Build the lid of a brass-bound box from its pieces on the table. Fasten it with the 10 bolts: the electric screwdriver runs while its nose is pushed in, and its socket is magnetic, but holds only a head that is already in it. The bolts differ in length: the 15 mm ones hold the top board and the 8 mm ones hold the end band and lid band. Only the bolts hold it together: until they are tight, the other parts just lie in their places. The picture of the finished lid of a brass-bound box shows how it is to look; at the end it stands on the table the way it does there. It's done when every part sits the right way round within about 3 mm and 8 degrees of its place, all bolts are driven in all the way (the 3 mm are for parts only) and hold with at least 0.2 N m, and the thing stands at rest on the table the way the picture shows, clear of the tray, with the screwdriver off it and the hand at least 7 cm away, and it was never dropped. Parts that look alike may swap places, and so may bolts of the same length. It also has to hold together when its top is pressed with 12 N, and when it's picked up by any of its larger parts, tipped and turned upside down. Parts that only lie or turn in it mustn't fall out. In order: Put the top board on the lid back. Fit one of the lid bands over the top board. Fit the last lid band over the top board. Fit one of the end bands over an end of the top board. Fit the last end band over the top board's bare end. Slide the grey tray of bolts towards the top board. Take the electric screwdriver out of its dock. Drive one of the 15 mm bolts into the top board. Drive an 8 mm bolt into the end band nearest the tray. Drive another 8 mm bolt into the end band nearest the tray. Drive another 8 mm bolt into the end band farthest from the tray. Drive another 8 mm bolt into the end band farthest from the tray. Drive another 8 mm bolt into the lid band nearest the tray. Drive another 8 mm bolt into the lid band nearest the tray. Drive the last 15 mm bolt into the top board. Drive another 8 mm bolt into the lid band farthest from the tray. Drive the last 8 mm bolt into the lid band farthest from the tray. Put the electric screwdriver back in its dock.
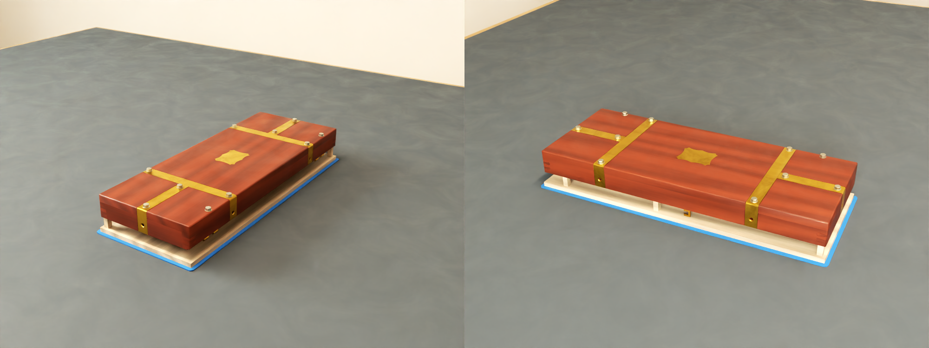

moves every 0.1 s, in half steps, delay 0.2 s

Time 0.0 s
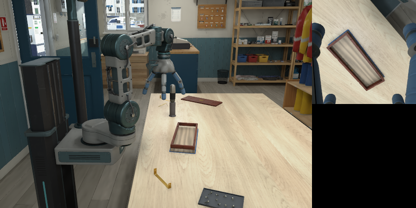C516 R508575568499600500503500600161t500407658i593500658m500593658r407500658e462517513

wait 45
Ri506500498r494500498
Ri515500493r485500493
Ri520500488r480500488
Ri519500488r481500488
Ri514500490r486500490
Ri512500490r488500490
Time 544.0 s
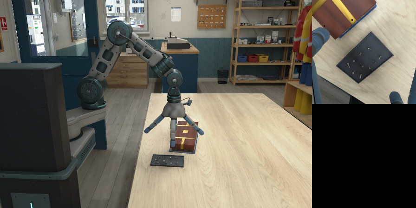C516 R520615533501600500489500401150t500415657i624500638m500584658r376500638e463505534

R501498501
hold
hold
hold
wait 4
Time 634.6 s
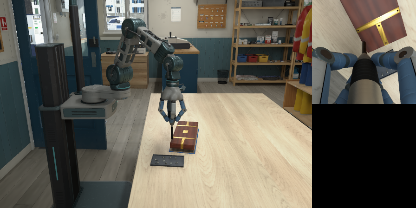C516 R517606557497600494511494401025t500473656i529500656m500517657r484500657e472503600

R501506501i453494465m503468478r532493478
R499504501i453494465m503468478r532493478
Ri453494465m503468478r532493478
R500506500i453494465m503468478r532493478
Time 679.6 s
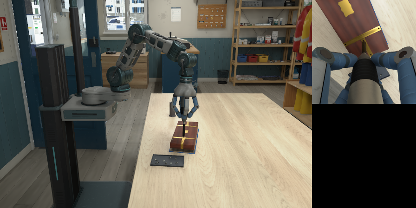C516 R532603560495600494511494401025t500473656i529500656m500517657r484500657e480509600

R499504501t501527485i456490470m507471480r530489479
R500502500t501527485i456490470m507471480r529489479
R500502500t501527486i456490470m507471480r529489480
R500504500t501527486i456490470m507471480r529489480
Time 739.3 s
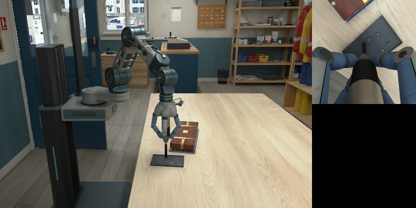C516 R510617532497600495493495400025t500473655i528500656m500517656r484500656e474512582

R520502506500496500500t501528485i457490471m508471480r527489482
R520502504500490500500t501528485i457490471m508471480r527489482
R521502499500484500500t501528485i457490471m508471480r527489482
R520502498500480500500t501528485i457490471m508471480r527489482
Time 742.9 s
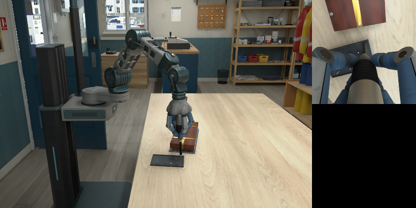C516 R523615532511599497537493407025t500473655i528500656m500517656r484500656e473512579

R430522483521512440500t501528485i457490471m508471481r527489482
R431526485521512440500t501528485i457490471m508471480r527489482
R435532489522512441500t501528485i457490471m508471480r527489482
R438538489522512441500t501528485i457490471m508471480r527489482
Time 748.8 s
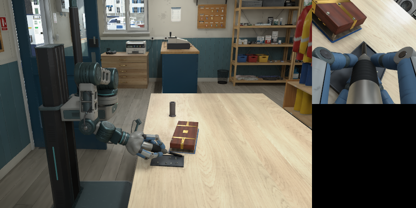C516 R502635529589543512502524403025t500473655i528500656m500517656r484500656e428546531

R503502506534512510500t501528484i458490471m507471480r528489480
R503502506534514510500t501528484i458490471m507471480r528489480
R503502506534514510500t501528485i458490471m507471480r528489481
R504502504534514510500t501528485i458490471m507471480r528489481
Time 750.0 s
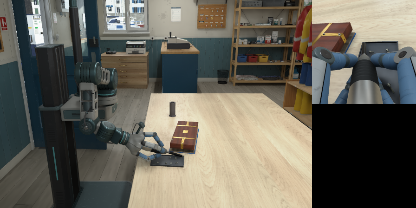C516 R502635530588544517470580448025t500473655i528500656m500517656r485500656e428546531

R504500504511504506500t501528485i458490472m506471480r528489481
R503502503494494503500t501528485i458490472m506471480r528489481
R504500502479488501500t501528485i458490472m506471480r529489481
R504500502470486498500t501528485i458490472m506471480r528489481
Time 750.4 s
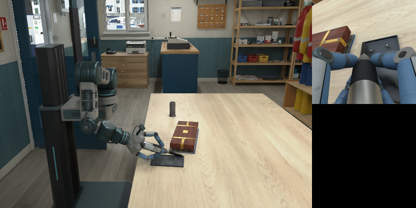C516 R502635531588545517466584457025t500473655i528500656m500517656r485500656e429545531

R504500502466484496500t501528485i458490472m506471480r529489481
R504500502466484496500t501528485i458490472m506471480r529489481
R504498502466484496500t501528485i458490472m506471480r529489481
R504498502466482496500t501528485i458490472m506471480r529489481
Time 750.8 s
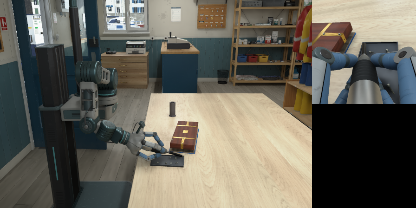C516 R502635530588545515474572436025t500473655i528500656m500517656r485500656e429544531

R506500500466482496500t501528485i458490472m506471480r529489481
R504500502468484495500t501528485i458490472m506471480r529489481
R504500502468484495500t501528485i458490472m506471480r529489481
R504498502468482495500t501528485i458490472m506471480r529489481
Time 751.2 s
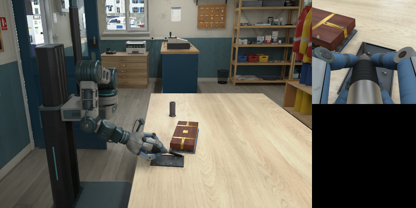C516 R502635530588545514485555418025t500473655i528500656m500517656r484500656e429544532

R506498500466482496500t501528485i458490472m506471480r529489481
R506500500465482494500t501528485i458490472m506471480r529489481
R504500502466484493500t501528485i458490472m506471480r529489481
R504500502468484495500t501528485i458490472m506471480r529489481
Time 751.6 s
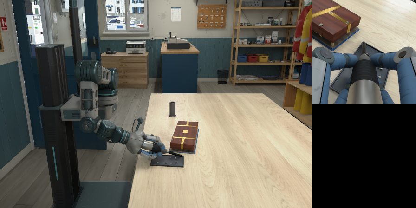C516 R502635529589544513497534406025t500473655i528500656m500517656r484500656e429545532

R504498502468484495500t501528485i458490472m506471480r529489481
R506498503468484495500t501528485i458490472m506471480r529489481
R506498503472486496500t501528485i458490472m506471480r529489481
R504498502479488498500t501528485i458490472m506471480r529489481
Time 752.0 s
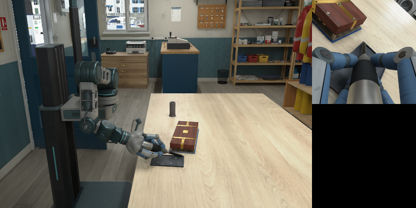C516 R502635529590543512508511401025t500473655i528500656m500517656r484500656e428545532

Rt501528485i458490472m506471480r529489481
Rt501528485i458490472m506471480r529489481
Rt501528485i458490472m506471480r529489480
Rt501528485i458490472m506471480r529489480
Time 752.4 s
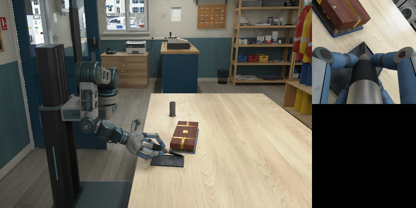C516 R502634529590543512512501401025t500473655i528500656m500517656r484500656e428545532

Rt501528485i458490472m506471480r529489480
Rt501528485i458490472m506471480r529489481
Rt501528485i458490472m506471480r529489480
Rt501528485i458490472m506471480r529489480
R503498503t501528485i458490472m506471480r529489480
R499496501t501528485i458490472m506470480r529489480
R490494501t501528485i458490472m506470480r529489480
R480492499t501528485i458489472m506470480r529489480
R472490493t501528485i458489472m506470480r529489480
R469490493t501528485i458490472m506471480r529489480
R473492495t501528485i458489472m506471480r529489480
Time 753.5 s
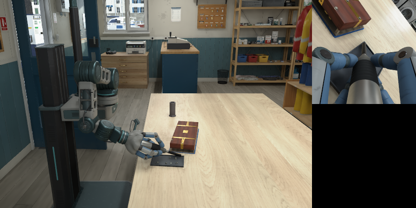C516 R500634529589543512513501401025t500473655i528500656m500517656r484500656e425544532

R486494497t501528485i458489472m506470480r529489480
R496496498t501528485i458489472m506470480r529489480
R500498500t501528485i458489472m506470480r529489480
Rt501528485i458489472m506470480r529489480
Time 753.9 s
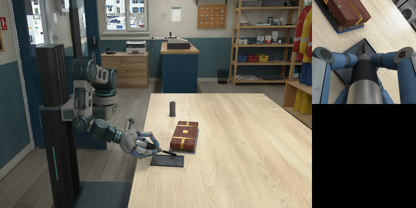C516 R496632528589543512513501401025t500473655i528500656m500517656r484500656e422543532

Rt501528485i458489472m506470480r529489480
Rt501528485i458489472m506470480r529489480
Rt501528485i458489472m506470480r529489480
Rt501528485i458489472m506470480r529489480
Rt501528485i458489472m506470480r529489480
Rt501528485i458489472m506470480r529489480
Rt501528485i458489472m506470480r529489480
Rt501528485i458489472m506470480r529489480
Rt501528485i458489472m506470480r529489480
Rt501528485i458489472m506470480r529489480
Rt501528485i458489472m506470480r530489480
Rt501528485i458489472m506470480r530489480
Rt501528485i458489472m506470480r530489480
Rt501528485i458489472m506470480r530489480
Rt501528485i458489472m506470480r530489480
Rt501528485i458489472m505470480r530489480
Rt501528485i458489472m505470480r530489480
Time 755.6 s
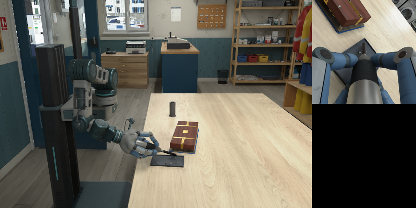C516 R496632528589543512513501401025t500473655i528500656m500517656r484500656e422543532

Rt501528485i458489472m505470480r530489480
Rt501528485i458489472m505470480r530489480
Rt501528485i458489472m505470480r530489480
Rt501528485i458489472m505470480r530489480
Rt501528485i458489472m505470480r530489480
Rt501528485i458489472m505470480r530489480
Rt501528485i458489472m505470480r530489480
Rt501528485i458489472m505470480r530489480
Rt501528485i458489472m505470480r530489480
Rt501528485i458489472m505470480r530489480
Rt501528485i458489472m505470480r530489480
Rt501528485i458489472m505470480r530489480
Rt501528485i458489472m505470480r530489480
Rt501528485i458489472m505470480r530489480
Rt501528484i458489472m505470479r530489479
Rt501528484i458489472m505470479r530489479
Rt501528484i458489472m505470479r530489479
Rt501528484i458489472m505470479r530489479
Rt501528484i458489472m505470479r530489479
Rt501528484i458489472m505470479r530489479
Rt501528484i458489472m505470479r530489479
Rt501528484i458489472m505470479r530489479
Rt501528484i458489472m505470479r530489479
Rt501528484i458489472m505470479r530489479
Rt501528484i458489472m505470479r530489479
Rt501528484i458489472m505470479r530489479
Rt501528484i458489472m505470479r530489479
Rt501528484i458489472m505470479r530489479
Rt501528484i458489472m505470479r530489479
R503482500498500507500t501528484i458489472m505470479r530489479
R508454503496500520500t501528484i458489472m505470479r530489479
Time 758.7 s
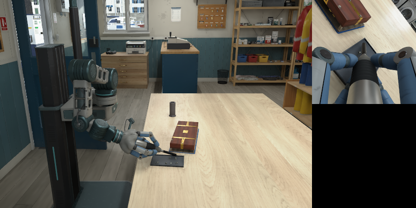C516 R496632528589543512513501401025t500473655i528500656m500517656r484500656e422543532

R518426508495500532500t501528484i458489472m505470479r530489479
R526408511491498541500t501528485i458489472m505470480r530489479
R533410521491498544500t501528485i458489472m505470480r530489479
R538424538491496541500i458489472m505470480r530489479
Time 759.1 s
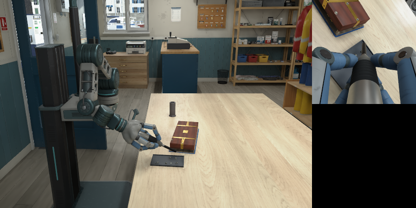C516 R499620529579561511513500401025t500473655i528500656m500517656r484500656e433520547

R545444557492494535500t501528484i458489472m505470479r530489479
R548462573490492531500t501528484i458489472m505470479r530489479
R552474583490490528500t501528484i458489472m505470479r530489479
R553478587491490525500t501528484i458489472m505470479r530489479
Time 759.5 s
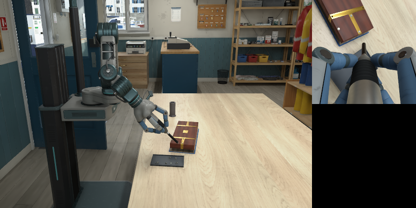C516 R507608540560580508517497402025t500473655i528500656m500517656r484500656e447505575

R553482587491490525500t501528484i458489472m505470479r530489479
R553484590491490525500t501528484i458489472m505470479r530489479
R555484591491490525500t501528484i458489472m505470479r530489479
R555486591492490527500t501528484i458489472m505470479r530489479
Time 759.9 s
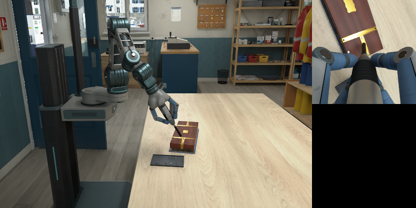C516 R518605558543590506526495403025t500473655i528500656m500517656r484500656e456501596

R555486591492490527500t501528484i458489472m505470479r530489479
R556486590491490525500t501528485i458489473m505470480r530489479
R556488593491490525500t501528485i458489473m505470480r530489479
R555488594491490525500t501528484i458489472m505470479r530489479
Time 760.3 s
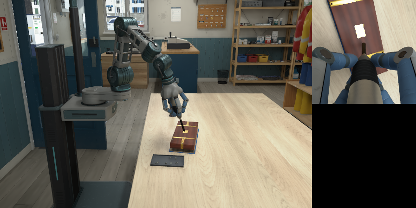C516 R529603578525597503534494406025t500473655i528500656m500517656r484500656e463501610

R555490594491490525500t501528484i458489472m505470479r530489479
R553494590491490522500t501528484i458489472m505470479r530489478
R547496577494492520500t501528484i458489472m505470479r530489478
R533498556494494514500i458489473m505470480r530489479
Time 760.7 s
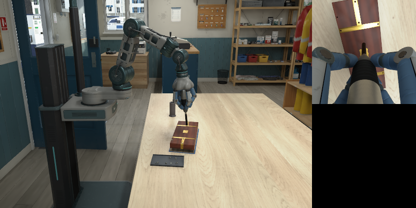C516 R540602597507600497542495409025t500473655i528500656m500517656r485500656e475503620

R520498533497498508500t501528484i458489472m505470479r530489479
Rt501528484i458489472m504470479r530489479
Rt501528484i458489472m504470479r530489479
Rt501528484i458489472m504470479r530489479
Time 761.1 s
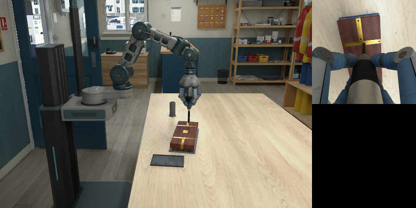C516 R544602605499600494544495410025t500473655i528500656m500517656r485500656e481506624

Rt501528484i458489472m504470479r530489479
Rt501528484i458489472m504470479r530489479
Ri458489472m504470479r530489479
Ri458489472m504470479r530489478
Ri458489472m504470479r530489478
Ri458489472m504470479r530489479
Ri458489472m504470479r530489479
Ri458489472m504470479r531489478
Ri458489472m504470479r531489478
Ri458489472m504470479r531489478
Ri458489472m504470479r531489478
Ri458489472m504470479r531489478
Ri458489472m504470479r531489478
Ri458489472m504470479r531489478
Ri458489472m504470479r531489478
Ri458489472m504470479r531489478
Ri458489472m504470479r531489478
Ri458489472m504470479r531489478
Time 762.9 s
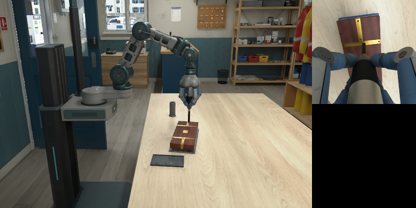C516 R544602605499600495544495410025t500473655i528500656m500517656r485500656e481506624

Ri458489472m504470479r531489478
Ri458489472m504470479r531489478
Ri458489472m504470479r531489478
Ri458489472m504470479r531489478
Ri458489472m504470479r531489478
Ri458489472m504470479r531489478
Ri458489472m504470479r531489478
Ri458489472m504470479r531489478
Ri458489472m504470479r531489478
R499498501i458489472m504470479r531489478
R496500507500498497500i458489472m504470479r531489478
R488504514499498496500i458489472m504470479r531489478
R487504515i458489472m504470479r531489478
R490504510500500497500i458489472m504470479r531489478
R496504504i458489472m504470479r531489478
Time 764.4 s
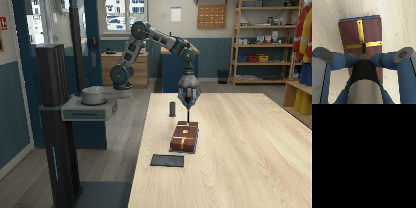C516 R543603607501600494545494411025t500473655i528500656m500517656r485500656e479505625

R499502501i458489472m504470479r531489478
R500502500i458489472m504470479r531489478
R500504500i458489472m504470479r531489478
R500504500i458489472m504470479r531489478
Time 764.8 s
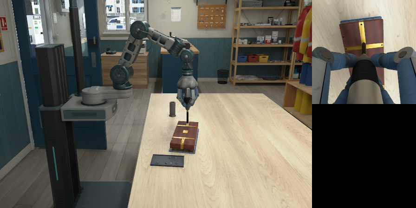C516 R542604608502600494545494411025t500473655i528500656m500517656r485500656e479505626

R500504500i458489472m504470479r531489478
R500504500i458489472m504470479r531489478
R499504499i458489472m504470479r531489478
Ri458489472m504470479r531489478
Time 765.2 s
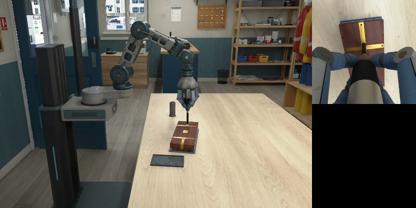C516 R542606608502600494545494411025t500473655i528500656m500517656r485500656e479505625

Ri458489472m504470479r531489478
Ri458489472m504470479r531489478
Ri458489472m504470479r531489478
Ri458489472m504470479r531489478
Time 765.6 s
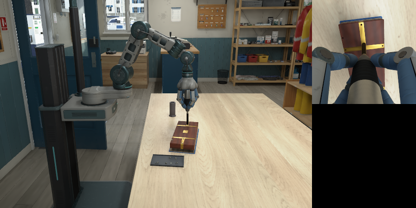C516 R542606608502600494545494411025t500473655i528500656m500517656r485500656e479505625

Ri458489472m504470479r531489478
Ri458489472m504470479r531489478
Ri458489472m504470479r531489478
Ri458489472m504470479r531489478
R501502501i458489472m504470479r531489478
R500504503i458489472m504470479r531489478
Ri458489472m504470479r531489478
R499506501i458489472m504470479r531489478
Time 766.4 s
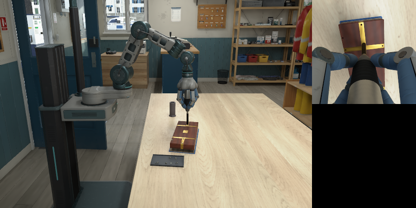C516 R542606608502600494544494411025t500473655i528500656m500516656r485500656e480505625

Ri458489472m504470479r531489478
Ri458489472m504470479r531489478
R499504499i458489472m504470479r531489478
R499506499i458489472m504470479r531489478
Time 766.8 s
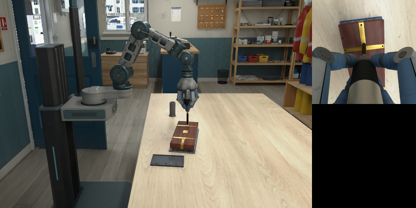C516 R542606608502600494544494411025t500473655i528500656m500516656r485500656e480505625

Ri458489472m504470479r531489478
R501506499i458489472m504470479r531489478
Ri458489472m504470479r531489478
R500506500i458489472m504470479r531489478
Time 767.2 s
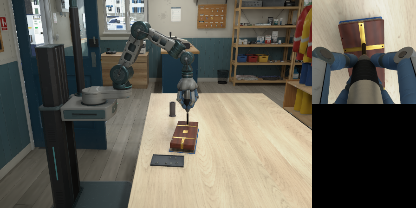C516 R542607608502600494545494411025t500473655i528500656m500516656r485500656e480506625

Ri458489472m504470479r531489478
Ri458489472m504470479r531489478
Ri458489472m504470479r531489478
Ri458489472m503470479r531489478
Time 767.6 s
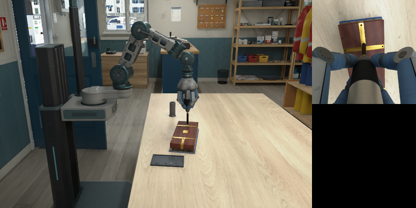C516 R542607608502600495545494411025t500473655i528500656m500516656r485500656e480506625

Ri458489472m503470479r531489478
Ri458489472m503470479r531489478
Ri458489472m503470479r531489478
Ri458489472m503470479r531489478
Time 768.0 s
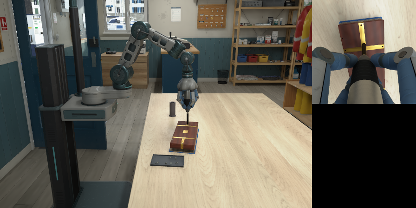C516 R542607608502600495545494411025t500473655i528500656m500516656r485500656e480506625

Ri458489472m503470479r531489478
Ri458489472m503470479r531489478
R500506503i458489472m503470479r531489478
Ri458489472m503470479r531489478
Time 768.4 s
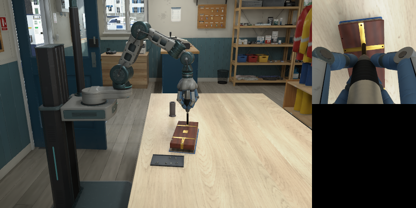C516 R542607608502600495545494411025t500473655i528500656m500516656r485500656e480506625

R499506501i458489472m503470479r531489478
R497506500i458489472m503470479r531489478
Ri458489472m503470479r531489478
R499506499i458489472m503470479r531489478
